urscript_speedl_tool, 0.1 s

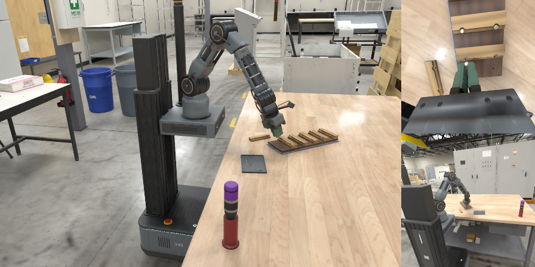R 331 552 1319, 37 92 13, 45 -5 -89, 6. Base. Camera 616, -1 38 92, 100 3 0

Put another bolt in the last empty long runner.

speedl(in_tool([-0.003, -0.014, 0.025, 0.00, 0.02, 0.19]), a=5)
rq_move(255)
set_base([0.000, 0.000, 0.00])
